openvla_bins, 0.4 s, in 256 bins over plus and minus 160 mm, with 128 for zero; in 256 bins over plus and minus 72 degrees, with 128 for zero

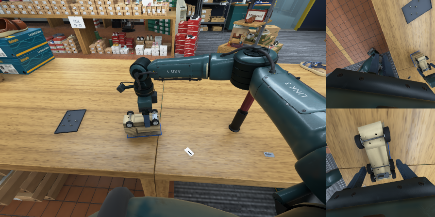R -67 32 574, 1 75 66, -11 -66 74, 85. L -376 30 288, 0 74 67, 63 -52 58, 12. Base. Head -16 42. Camera 497, 0 -74 -67

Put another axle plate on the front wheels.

128 122 123 128 128 128 196 128 128 128 128 128 128 27 128 128 128 128 128
